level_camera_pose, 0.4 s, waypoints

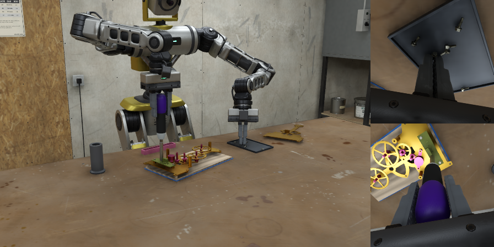R -75 262 1134, -1 100 1, -88 0 -47, 34. L 214 433 1380, -2 96 -29, 100 0 -8, 2. Base. Camera 450, 0 25 97, 100 1 0
R481565534499600501412500453034 L553608595498596471600500492002 B500500500

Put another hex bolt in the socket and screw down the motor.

R481566534499600501412500453000 L553608595498596471600500492009
